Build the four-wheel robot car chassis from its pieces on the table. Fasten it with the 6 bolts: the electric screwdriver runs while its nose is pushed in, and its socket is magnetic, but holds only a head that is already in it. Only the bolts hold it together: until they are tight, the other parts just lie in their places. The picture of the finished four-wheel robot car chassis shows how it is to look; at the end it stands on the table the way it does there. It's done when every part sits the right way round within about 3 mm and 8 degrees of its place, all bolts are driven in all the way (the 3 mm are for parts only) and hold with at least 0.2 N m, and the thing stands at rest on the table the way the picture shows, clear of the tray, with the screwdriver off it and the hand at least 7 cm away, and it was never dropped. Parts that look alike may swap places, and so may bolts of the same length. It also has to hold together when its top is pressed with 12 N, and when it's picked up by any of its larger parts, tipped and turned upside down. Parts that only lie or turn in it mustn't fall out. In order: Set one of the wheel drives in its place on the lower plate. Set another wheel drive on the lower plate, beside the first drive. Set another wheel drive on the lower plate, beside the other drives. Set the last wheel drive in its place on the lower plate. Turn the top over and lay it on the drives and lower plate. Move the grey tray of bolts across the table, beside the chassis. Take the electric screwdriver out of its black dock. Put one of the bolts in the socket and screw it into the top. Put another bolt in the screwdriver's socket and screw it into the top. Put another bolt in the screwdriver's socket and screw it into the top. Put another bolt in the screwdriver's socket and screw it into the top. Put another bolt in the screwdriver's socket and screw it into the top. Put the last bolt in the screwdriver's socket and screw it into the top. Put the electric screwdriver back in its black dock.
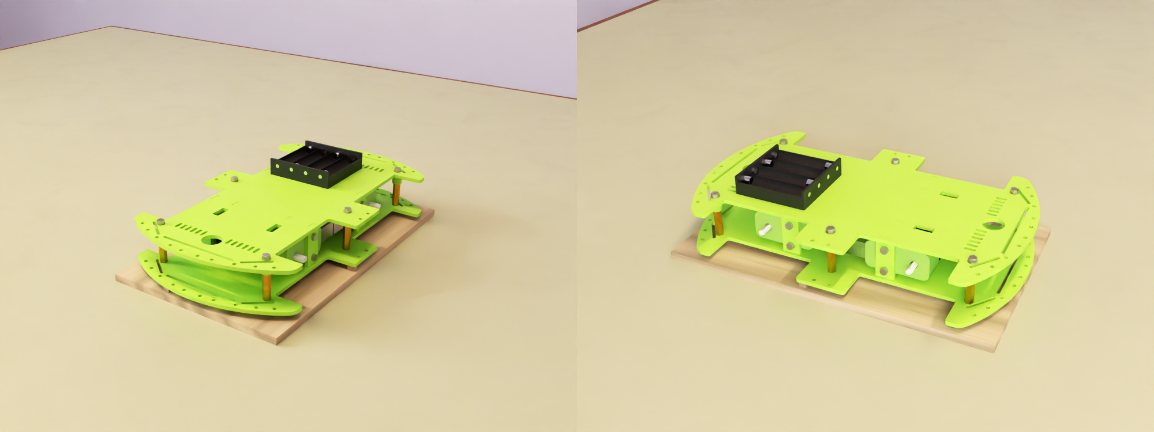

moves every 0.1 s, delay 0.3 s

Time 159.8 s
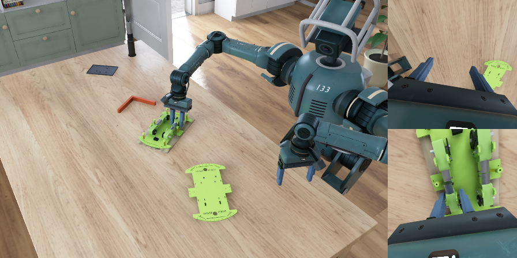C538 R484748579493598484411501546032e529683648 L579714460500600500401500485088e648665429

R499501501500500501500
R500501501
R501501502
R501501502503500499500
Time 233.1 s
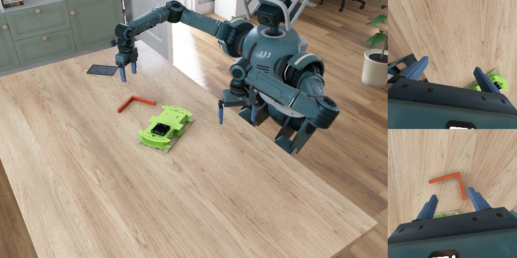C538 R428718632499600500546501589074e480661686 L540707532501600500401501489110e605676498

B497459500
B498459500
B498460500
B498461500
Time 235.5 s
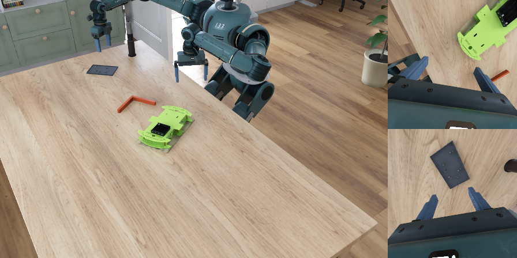C538 R388718706499600500546501589074e439661761 L499707606501600500401501489110e564676573

B500492500
B500494500
B500496500
hold
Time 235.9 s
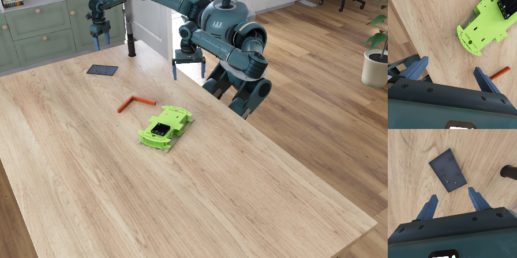C538 R386718711499600500546501589074e437661766 L497707610501600500401501489110e561676578

B500500495
B500500487
B500500476
B500500466
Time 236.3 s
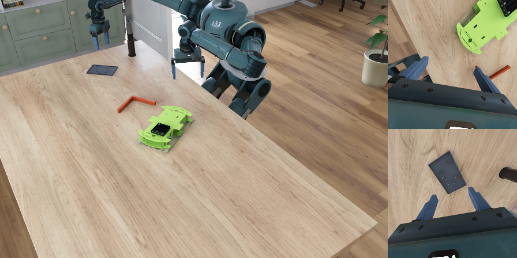C538 R385717712499600500546501589074e436661767 L496707611501600500401501489110e560676580

B500500457
B500500448
B500500441
B500500434
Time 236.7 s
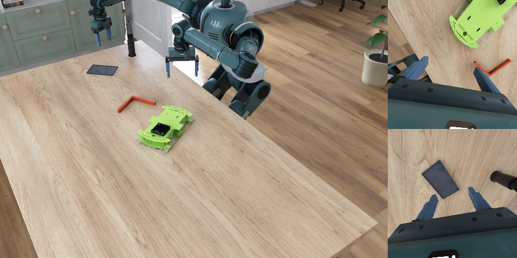C538 R385717725499600500553501585074e440661774 L489707616501600500400501497110e552676579

B500500429
B500500424
B500500420
B500500418
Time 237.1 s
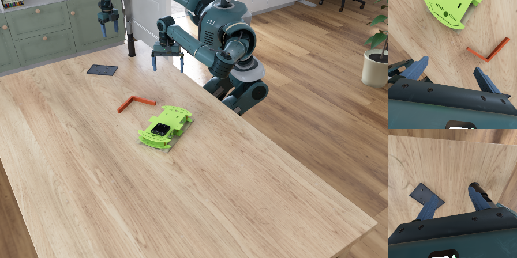C538 R391717754499600500567501574074e452661792 L472707628501600500401501515110e529676581

B500500419
B500500420
B500500422
B500500424
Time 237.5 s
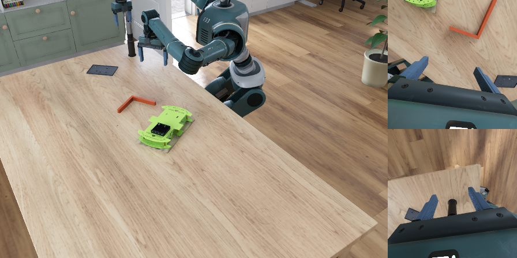C538 R405718791499600500583501556074e474661812 L455707649501600500408501538110e499676589

B500500430
B500500435
B500500443
B500500451
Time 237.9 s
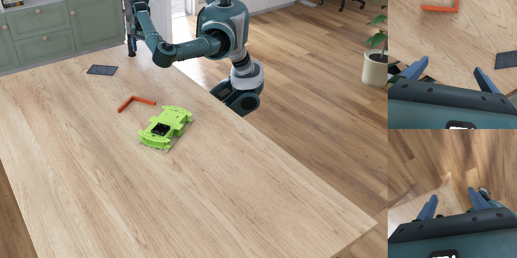C538 R427718821499600501594501535074e499661827 L443707672501600500419501558110e472676604

B500500459
B500500469
B500500479
B500500489
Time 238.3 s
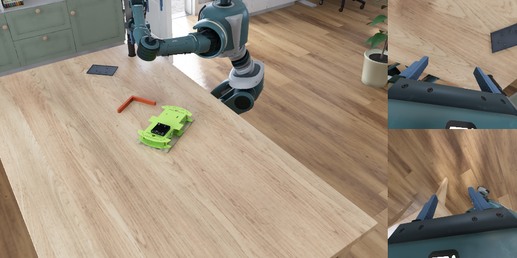C538 R447718840499600501598501520074e520661834 L438707690501600499429501571110e455676619

hold
hold
hold
hold
